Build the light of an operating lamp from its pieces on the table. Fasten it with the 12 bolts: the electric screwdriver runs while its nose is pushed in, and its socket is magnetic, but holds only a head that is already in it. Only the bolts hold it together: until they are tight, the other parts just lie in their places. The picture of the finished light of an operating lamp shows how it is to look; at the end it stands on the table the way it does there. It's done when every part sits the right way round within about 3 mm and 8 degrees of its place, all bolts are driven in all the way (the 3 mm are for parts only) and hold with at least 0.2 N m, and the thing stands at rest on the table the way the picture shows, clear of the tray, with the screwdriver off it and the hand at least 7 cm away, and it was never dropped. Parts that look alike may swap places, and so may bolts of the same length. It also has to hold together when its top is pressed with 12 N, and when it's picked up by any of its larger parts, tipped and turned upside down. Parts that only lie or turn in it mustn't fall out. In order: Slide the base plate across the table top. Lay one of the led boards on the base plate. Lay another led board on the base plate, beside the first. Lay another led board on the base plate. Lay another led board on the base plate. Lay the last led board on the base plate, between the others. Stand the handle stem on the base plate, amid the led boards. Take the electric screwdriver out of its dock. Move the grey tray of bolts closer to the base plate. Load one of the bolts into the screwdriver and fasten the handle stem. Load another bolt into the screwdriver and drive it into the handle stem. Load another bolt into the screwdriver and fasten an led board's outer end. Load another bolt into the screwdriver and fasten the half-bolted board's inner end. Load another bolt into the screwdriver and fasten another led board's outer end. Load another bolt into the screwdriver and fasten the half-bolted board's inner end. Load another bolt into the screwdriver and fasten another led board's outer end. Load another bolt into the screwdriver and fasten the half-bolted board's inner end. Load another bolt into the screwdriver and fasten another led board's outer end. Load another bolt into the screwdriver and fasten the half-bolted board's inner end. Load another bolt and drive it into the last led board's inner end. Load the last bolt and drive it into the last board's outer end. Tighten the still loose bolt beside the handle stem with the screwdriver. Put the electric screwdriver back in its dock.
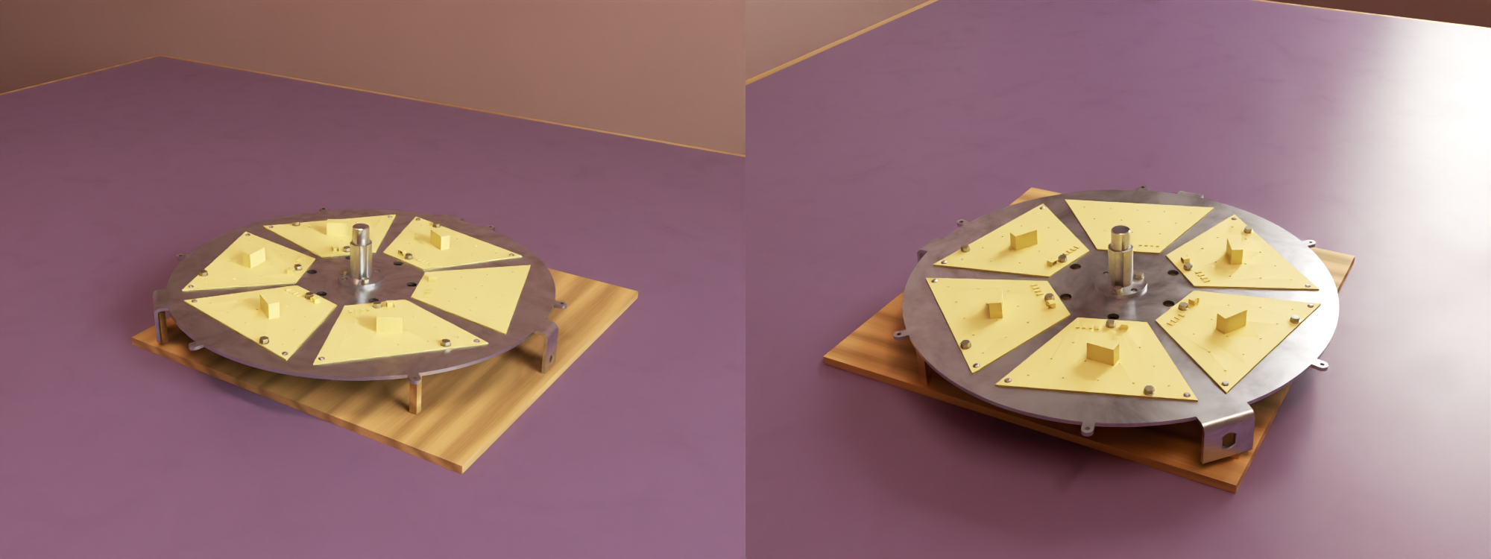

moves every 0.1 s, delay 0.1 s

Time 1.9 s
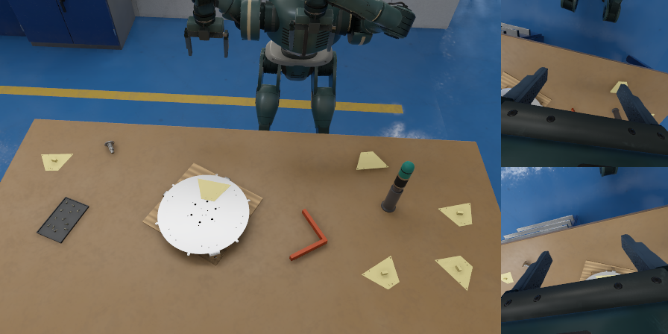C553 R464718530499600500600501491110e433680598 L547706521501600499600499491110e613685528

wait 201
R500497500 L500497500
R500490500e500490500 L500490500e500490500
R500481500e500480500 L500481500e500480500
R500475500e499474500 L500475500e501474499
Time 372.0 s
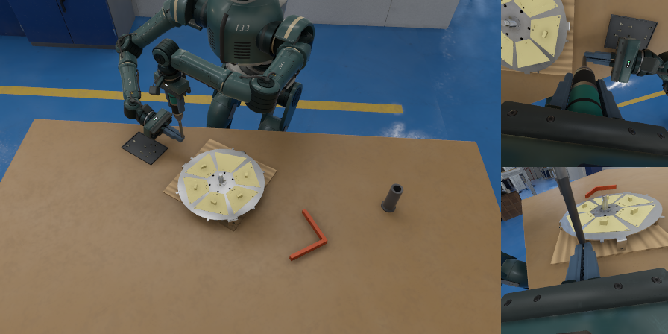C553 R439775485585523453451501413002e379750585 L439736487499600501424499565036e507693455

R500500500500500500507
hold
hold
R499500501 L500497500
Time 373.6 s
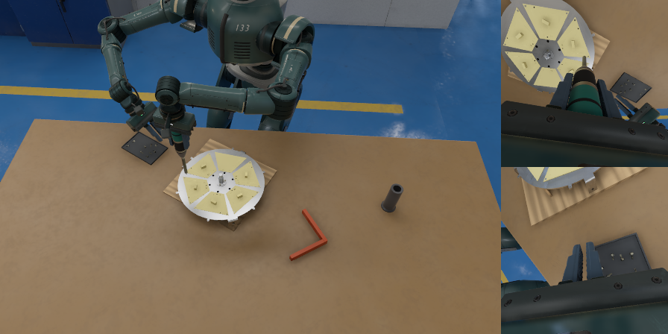C553 R416782491551581471434516427008e368726579 L446738443500600501404500529036e519695451

R474507505517508521500 L505510462500489500500
R474506505516509521500 L502512474499493500500
R473505506515509521500 L501511488
R475506506513509520500 L500507497
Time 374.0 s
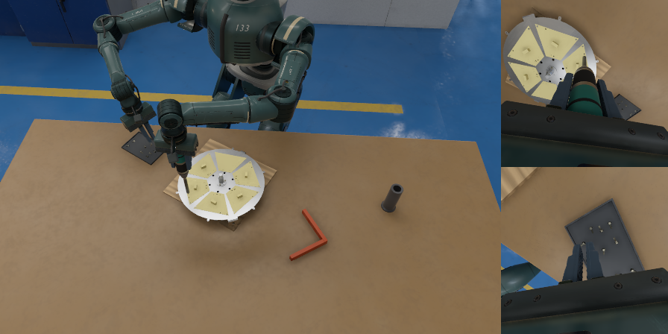C553 R404784494521597487421509440008e369720571 L447743431500600501402500518036e519698451

R479507505511508518500 L500503500500500500500
R485508503508506514500
R491508502505503508500
R496506502502501503500
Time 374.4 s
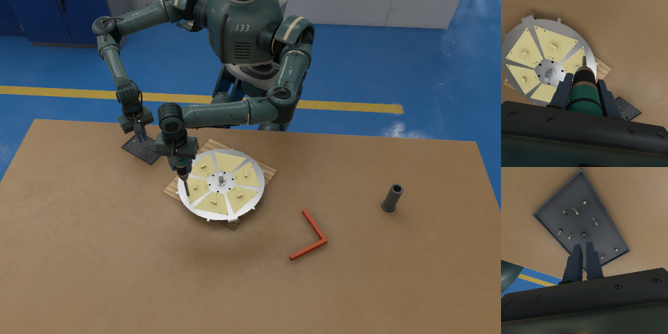C553 R397787495501600498415500448008e370718564 L447745431500600501402500518036e519698450

hold
R500501500
hold
hold
hold
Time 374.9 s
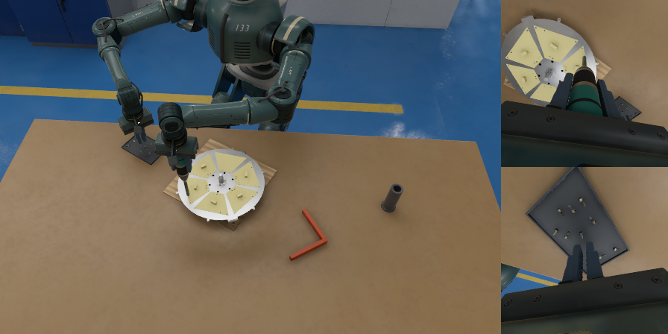C553 R397788495500600499415499448008e370718564 L447744431500600501402500518036e519698450

hold
hold
hold
hold
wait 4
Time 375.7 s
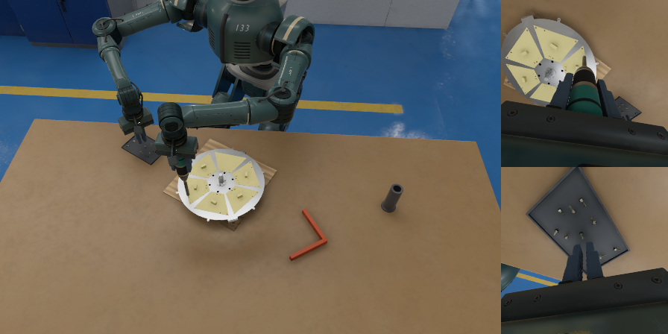C553 R397788495500600499415499448008e370718564 L447744431500600501402500518036e519698450

hold
hold
hold
hold
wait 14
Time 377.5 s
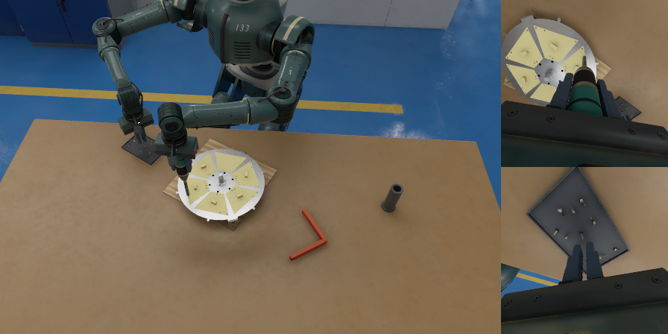C553 R397788495500600499415499448008e370718564 L447744431500600501402500518036e519698450

hold
hold
hold
hold
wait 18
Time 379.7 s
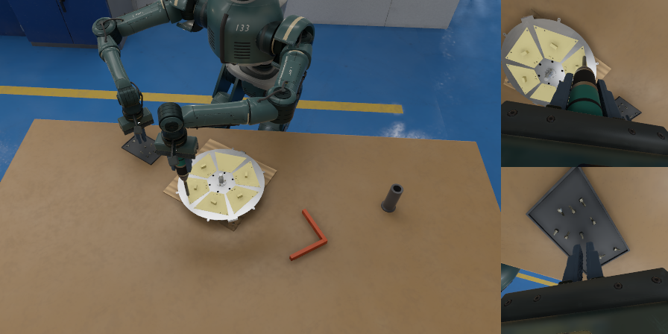C553 R397788495500600499415499448008e370718564 L447744431500600501402500518036e519698450

hold
hold
hold
hold
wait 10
